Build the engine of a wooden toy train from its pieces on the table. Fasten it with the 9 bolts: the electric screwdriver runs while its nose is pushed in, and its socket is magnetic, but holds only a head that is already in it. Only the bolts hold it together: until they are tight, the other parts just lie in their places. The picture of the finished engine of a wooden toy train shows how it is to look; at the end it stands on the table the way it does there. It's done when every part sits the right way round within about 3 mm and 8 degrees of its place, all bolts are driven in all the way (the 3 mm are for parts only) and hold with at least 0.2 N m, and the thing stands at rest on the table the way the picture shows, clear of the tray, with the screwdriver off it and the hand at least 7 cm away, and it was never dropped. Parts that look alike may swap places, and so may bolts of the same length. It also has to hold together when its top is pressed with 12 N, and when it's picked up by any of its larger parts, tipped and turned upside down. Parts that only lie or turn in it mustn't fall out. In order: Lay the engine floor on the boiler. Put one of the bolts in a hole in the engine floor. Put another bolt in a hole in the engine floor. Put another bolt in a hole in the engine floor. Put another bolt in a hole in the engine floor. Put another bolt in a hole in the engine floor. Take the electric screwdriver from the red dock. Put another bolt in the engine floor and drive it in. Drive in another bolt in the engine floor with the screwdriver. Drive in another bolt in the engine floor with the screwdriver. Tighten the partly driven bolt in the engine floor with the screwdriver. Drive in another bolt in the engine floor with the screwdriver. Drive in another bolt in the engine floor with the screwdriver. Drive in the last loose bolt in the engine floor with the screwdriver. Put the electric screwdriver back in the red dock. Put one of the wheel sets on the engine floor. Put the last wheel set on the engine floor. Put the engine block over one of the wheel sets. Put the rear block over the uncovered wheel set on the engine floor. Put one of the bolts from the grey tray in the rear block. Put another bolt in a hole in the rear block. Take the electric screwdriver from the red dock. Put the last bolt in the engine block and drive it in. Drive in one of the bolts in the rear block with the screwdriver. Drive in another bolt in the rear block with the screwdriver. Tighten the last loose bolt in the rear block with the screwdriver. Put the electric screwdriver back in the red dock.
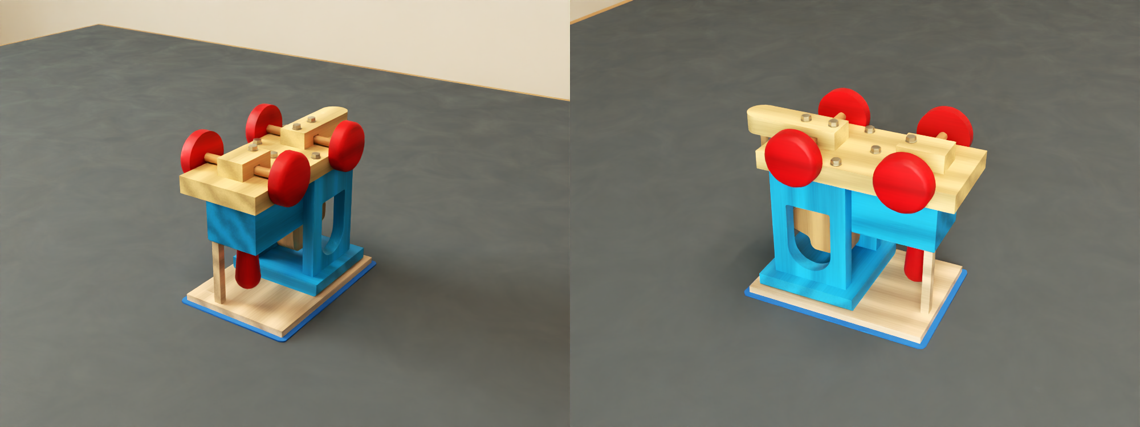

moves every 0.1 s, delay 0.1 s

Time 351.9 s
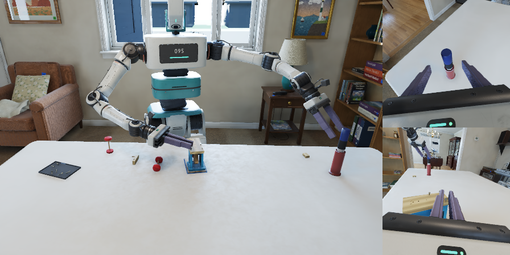C525 R497630495593514467467503406017e378604563 L650618496549571449427501432089e603563604

R479480504507501500497
R469486504516503500500
R461495502526505500500
R455504500534507500500
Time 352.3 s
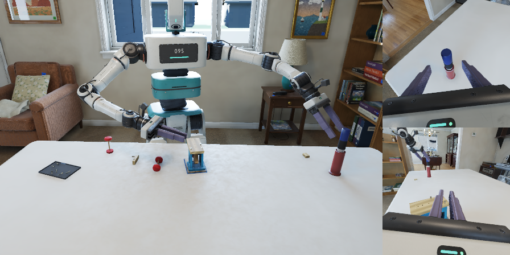C525 R486623496592521467463520409014e363588561 L650618496549571449427501432089e603563604

R452509499538510501500e476447497
R451511499539513501500
R451510499539515501503
R451512499538517501500
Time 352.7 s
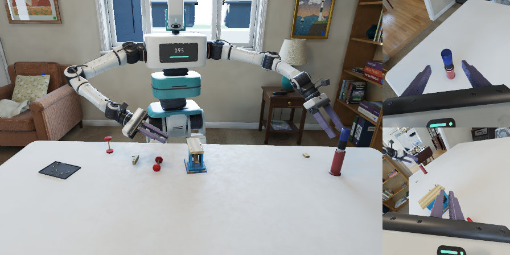C525 R465627496586540469449564442017e354567562 L650618496549571449427501432089e603563604

R451511498537519502500
R451512498537521503500
R450512498536522503503
R451512499534524503500
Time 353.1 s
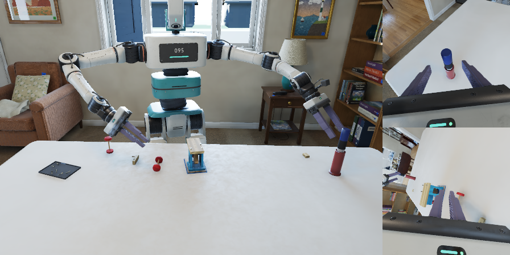C525 R443631495576559473438579501020e350556566 L650618496549571449427501432089e603563604

R452511500533526504500
R452511499531528504500
R451511499530529505500
R450510499529531505500
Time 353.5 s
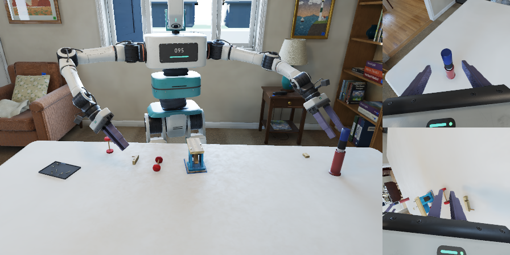C525 R424636494564574477445564553020e348553569 L650618496549571449427501432089e603563604

R449508500527532506503
R449508501525533507500
R449510501523534507505
R449510501521535508500
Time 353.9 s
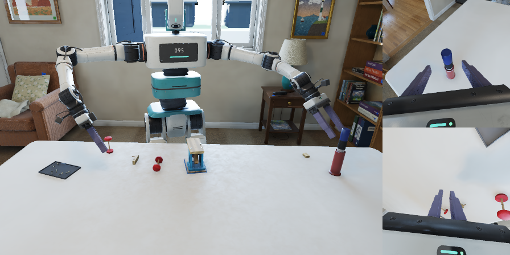C525 R398640495545588484484525595025e347552571 L650618496549571449427501432089e603563604

R449508500520536508500
R450508500518537509500
R451509500516537510500
R449509500513538511500
